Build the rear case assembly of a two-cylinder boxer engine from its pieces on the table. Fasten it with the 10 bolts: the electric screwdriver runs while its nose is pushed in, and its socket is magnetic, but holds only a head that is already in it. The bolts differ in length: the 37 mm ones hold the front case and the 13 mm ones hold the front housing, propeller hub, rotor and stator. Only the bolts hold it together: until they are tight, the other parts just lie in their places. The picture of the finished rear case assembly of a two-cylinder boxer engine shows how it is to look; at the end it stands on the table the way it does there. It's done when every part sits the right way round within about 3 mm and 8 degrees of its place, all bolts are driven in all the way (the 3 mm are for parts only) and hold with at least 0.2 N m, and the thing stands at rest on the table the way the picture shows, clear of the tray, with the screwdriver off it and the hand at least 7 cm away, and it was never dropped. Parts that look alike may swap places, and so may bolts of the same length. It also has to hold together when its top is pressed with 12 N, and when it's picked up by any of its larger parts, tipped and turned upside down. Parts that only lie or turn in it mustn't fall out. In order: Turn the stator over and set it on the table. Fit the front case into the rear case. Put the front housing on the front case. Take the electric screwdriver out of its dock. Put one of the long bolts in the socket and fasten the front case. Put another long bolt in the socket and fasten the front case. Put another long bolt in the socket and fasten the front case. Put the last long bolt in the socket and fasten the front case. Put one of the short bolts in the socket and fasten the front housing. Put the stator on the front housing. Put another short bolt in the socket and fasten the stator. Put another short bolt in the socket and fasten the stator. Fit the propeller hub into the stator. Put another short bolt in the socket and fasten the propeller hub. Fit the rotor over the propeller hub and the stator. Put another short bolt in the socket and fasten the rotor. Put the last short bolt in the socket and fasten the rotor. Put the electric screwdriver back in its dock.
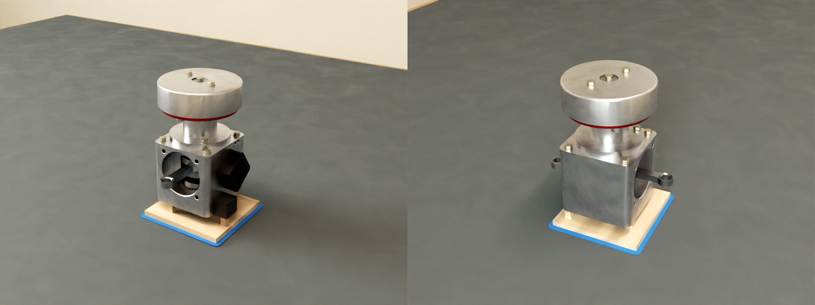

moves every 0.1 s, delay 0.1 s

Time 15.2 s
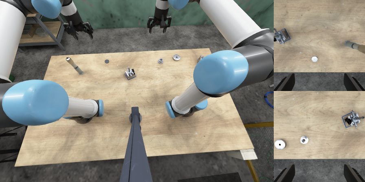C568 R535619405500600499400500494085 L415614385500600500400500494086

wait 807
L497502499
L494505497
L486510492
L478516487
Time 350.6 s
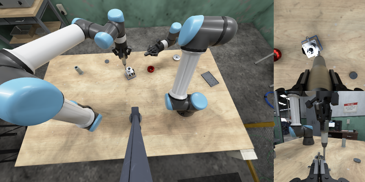C568 R519661396414504449449501586002 L474647376500600500400500494038

L500494500
L500486499
L501477500
L503469502
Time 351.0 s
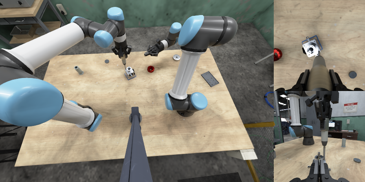C568 R519661396414504449449501586002 L474645376500600500400500494038

L506465503
L511462505
L514460507
L516459507
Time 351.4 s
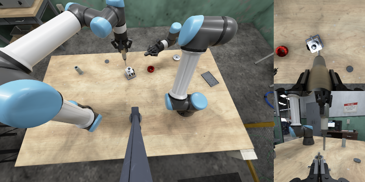C568 R519661396414504449449501586002 L477630378500600501400500494038

L519461507
L524467510
L529475513
L535487516
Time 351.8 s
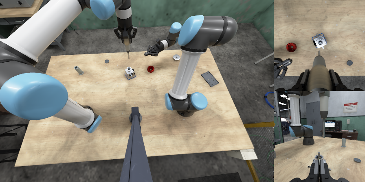C568 R519661396414504449449501586002 L485613381500600501400500494038

L538495518
L540498518
L539495518
L537493517
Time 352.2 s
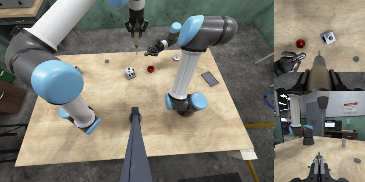C568 R519661396414504449449501586002 L501610388499600500400499494038

L531492514
L521494509
L512496506
hold
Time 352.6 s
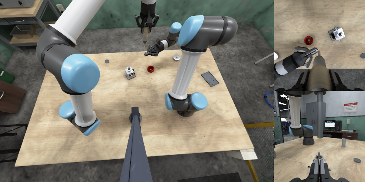C568 R519661396414504449449501586002 L515607394499600500400500494038

hold
hold
hold
L500499500
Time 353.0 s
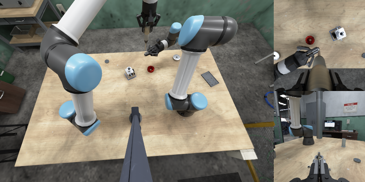C568 R519661396414504449449501586002 L516607395500600500400500494038

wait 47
R500500500499500502500
R500500500498500503500
R501500500498500504500
R500500501498499504500
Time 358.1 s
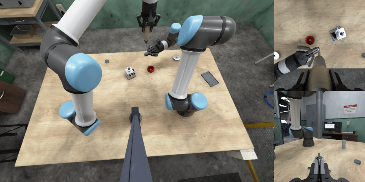C568 R519661396414501449449501586002 L516607395500600501400500494038

R500500501498499503500
hold
hold
hold
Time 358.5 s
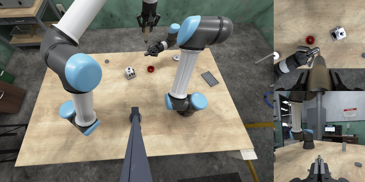C568 R519661396415497448448501585002 L516607395500600500400500494038

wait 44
L500500500
L501504500
L501509501
L501513501
L501514501
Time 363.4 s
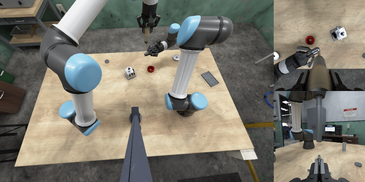C568 R519661396415497448448501585002 L516609395500600500400500494038

L501512501
L500508500
L500504500
L500502500
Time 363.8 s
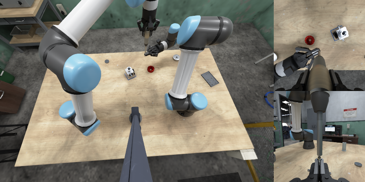C568 R519661396415497448448501585002 L516615395500600500400500494038

L500502500
hold
hold
hold
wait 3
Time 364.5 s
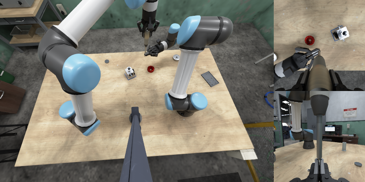C568 R519661396415497448448501585002 L516616395500600500400500494038

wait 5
L500502500
L500503500
L500504500
L501504500
L501504500
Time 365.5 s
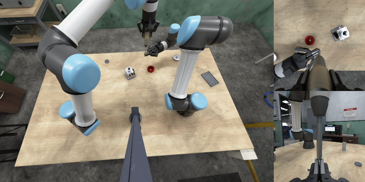C568 R519661396415497448448501585002 L516616395500600500400500494038

L501505500
hold
L500503500
hold
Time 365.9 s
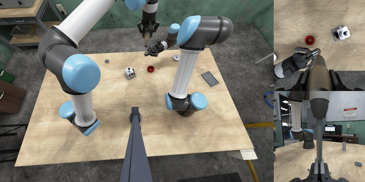C568 R519661396415497448448501585001 L517617395500600501400500494038

hold
L500499500
L500497500
hold
L499498500
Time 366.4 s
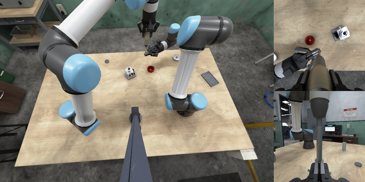C568 R519661396415497448448501585001 L517617396500600500400500494038

hold
R500500500
L500499500
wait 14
R500500500500500500514
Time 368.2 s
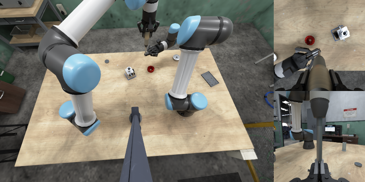C568 R519661396415497448448501585001 L517617396500600500400500494038

R500500500500500500508
hold
hold
R501500500
